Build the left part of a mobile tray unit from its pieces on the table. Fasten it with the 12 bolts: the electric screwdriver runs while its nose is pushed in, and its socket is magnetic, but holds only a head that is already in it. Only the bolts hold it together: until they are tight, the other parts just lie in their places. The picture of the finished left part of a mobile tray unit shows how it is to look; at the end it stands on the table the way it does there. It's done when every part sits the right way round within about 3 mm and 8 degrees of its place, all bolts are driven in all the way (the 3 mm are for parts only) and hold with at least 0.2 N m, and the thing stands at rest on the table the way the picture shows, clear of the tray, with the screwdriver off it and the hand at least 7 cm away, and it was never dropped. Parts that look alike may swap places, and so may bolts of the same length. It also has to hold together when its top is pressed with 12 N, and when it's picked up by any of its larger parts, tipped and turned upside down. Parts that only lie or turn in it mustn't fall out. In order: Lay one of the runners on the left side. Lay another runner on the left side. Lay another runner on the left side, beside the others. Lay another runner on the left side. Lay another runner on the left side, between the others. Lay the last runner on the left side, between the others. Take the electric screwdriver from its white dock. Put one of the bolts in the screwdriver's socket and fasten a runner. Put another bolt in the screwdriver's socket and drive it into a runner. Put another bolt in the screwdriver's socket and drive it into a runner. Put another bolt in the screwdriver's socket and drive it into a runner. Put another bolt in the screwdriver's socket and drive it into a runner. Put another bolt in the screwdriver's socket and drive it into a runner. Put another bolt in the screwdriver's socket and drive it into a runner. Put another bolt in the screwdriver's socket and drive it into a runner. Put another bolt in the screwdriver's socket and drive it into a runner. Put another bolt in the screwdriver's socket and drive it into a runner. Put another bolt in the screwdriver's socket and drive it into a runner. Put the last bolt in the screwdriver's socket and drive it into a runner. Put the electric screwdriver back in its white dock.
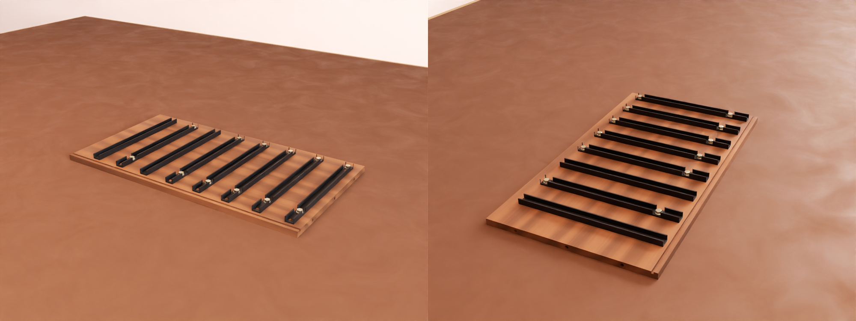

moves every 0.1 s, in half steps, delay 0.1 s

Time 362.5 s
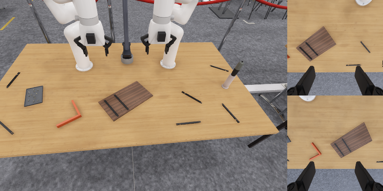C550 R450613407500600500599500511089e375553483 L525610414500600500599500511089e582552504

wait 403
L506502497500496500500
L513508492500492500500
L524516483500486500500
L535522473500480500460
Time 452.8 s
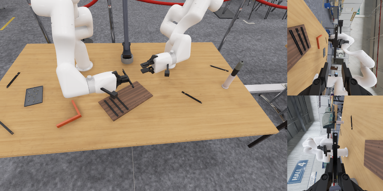C550 R486635389589516543487599490009e417559444 L512633410411510456493401492032e594557509

R498502500 Le420472508
Le422476504
R500500500 Le428482501
Le432486501
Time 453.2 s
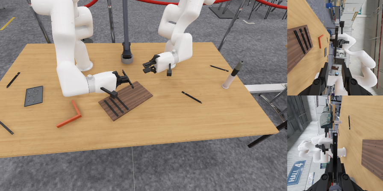C550 R486635389588517543486598490009e417559444 L512633410411511456492401491032e578552511

Le437490500
Le439494500
Le441496499
R500502500498500502500 L508500501502500500494e446500505
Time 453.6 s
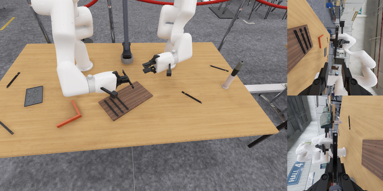C550 R486635389588517543486598490009e417559444 L512633410411511456492401491032e565550511

R501514504492498513500 L544506511509500493500
R501526506483498524500 L581510522516498486500e464516549
R501530508478498531500 L604514527520498481500e454518548
R499530504478500533500 L603516531522498479500e451514528
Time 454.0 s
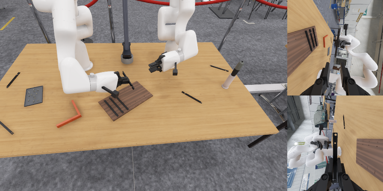C550 R486640390584533542473594480009e416556448 L526635414413523457484403481026e556553519

R499530506478498533500 L607518531522498479500
R499534506478496533500 L605518531522498481500
R497530506478496533500 L603518533522496481500
R497528508478496533500 L601520536522496479500
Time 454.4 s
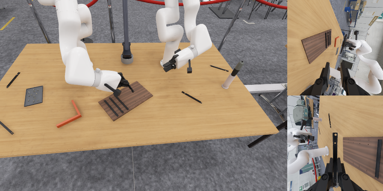C550 R485646391573558537452581466009e414554455 L548639421418541460472410466026e550554520

R499528508478496533500 L602520537522496479500
R501532506478496533500 L600520540522496479500
R501532508478496533500 L598520540522496479500
R499532508480496533500 L598522540520494479500
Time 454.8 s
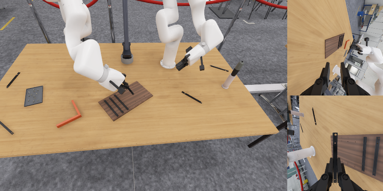C550 R485653392556578528437562453009e413552460 L568643429427558464462421452026e549553516

R499530508480496533500 L601526546520494479500
R497532508480494535500 L597530550522494479500
R499530506480494535500 L595530552521494477500
R501530506480494535500 L595530552519492477500
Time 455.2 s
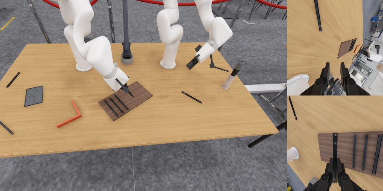C550 R485659394534592517427538443009e415552462 L588649440438572470454435439026e551551511

R501530504480494533500 L594528555517492478500
R501532504480494533500 L594526557519492477500
R499540506484494530500 L592526557519492477500
R499546508487496526500e539512503 L590530559519490477500
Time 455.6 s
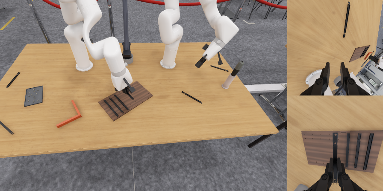C550 R485666395512599506424513437009e419553462 L607655451451584476450451429026e554550506

R497550508490498519500 L586528560517490476500
R497552510492498515500 L586528562517490476500
R497550506 L586530562517490476500
R501544506 L585532564517490476500
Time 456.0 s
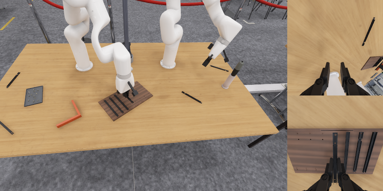C550 R484677397501600500424501435009e427556462 L625661464467593484449468420026e559549503

R502534502 L581536564515490476500
R502526502500500500500 L585538568515490474500
R500514502 L584538570515490474500
R498508500 L584536572513490474500
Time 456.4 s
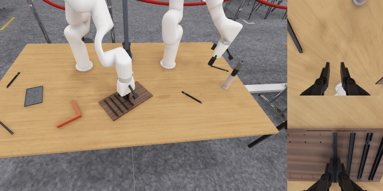C550 R485682397500600500424501435009e431558460 L642669478483598492451485414026e566549498

L577538569513490476500
L565536554512492480500
L554538542508492483500
L540538531504494487500
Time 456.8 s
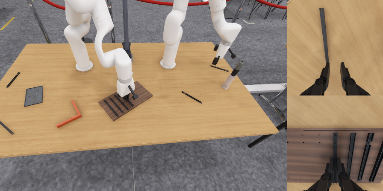C550 R485683397501600500424501435009e431558460 L656677490496600499456497410026e577550494

L522534515503498492500
L513528506
L502520500502500498500
L500512500
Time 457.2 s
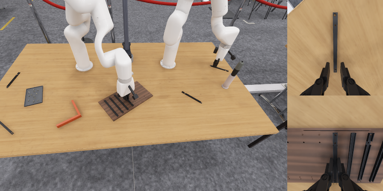C550 R485683397501600500424501435009e431558460 L659683492499600500457500410026e583551490

hold
L500502500
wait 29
R498500500 L500502500
R498504500 L500508498
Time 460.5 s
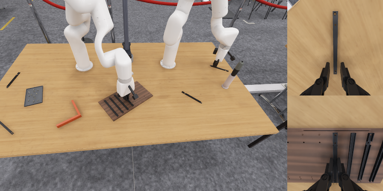C550 R485683397501600500424501435009e431558460 L659683492500600500457500410026e583551490

R498506500 L500512498
R500506500 L500512498
R500504500 L502508500
R500506500 L500506500
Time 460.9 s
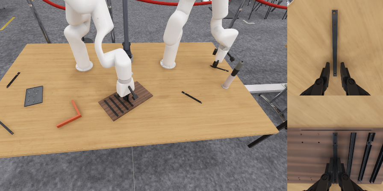C550 R484684397501600500424501435009e431558460 L659686491500600500457500410026e585552489

hold
hold
L500500500500500500474
hold
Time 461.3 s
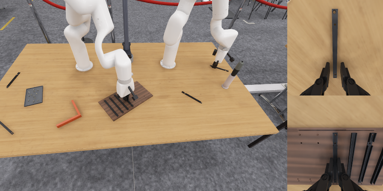C550 R484684397501600500424501435009e431558460 L659686492500600500457500410026e586552489

hold
hold
hold
hold
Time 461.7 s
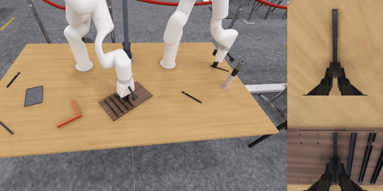C550 R484684397501600500424501435009e431558460 L659686492500600500457500410009e586552489

hold
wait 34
R500500500500500500514
L500498500
L500492500
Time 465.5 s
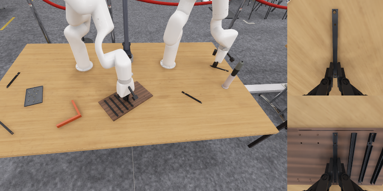C550 R484684397501600500424501435009e431558460 L659686492500600500457500410009e586552489

R500496500 L498482498
R500490500 L496472497
R500480500 L483462492
R500474500500500498500 L470454488
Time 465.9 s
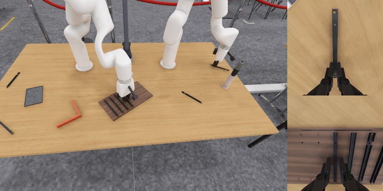C550 R484683397501600500424501435023e430558460 L658682491500600500457500410009e580550492

R498466500501502494500 L453450478
R496464499503504490509 L439450465500502502500
R495458495502508482500 L424452455499504506500e406498536
R493460495503510475500 L417454452500506512500
